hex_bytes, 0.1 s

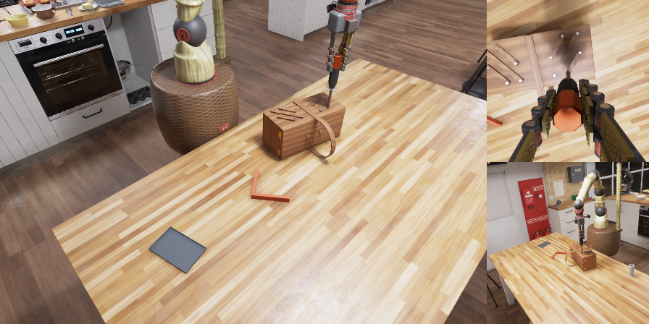R 312 497 1052, -1 100 1, 92 1 39, 31. Base. Camera 1587, -2 67 74, 100 2 0

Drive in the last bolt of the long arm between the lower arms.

7FE8017E0800800800FFF800800800
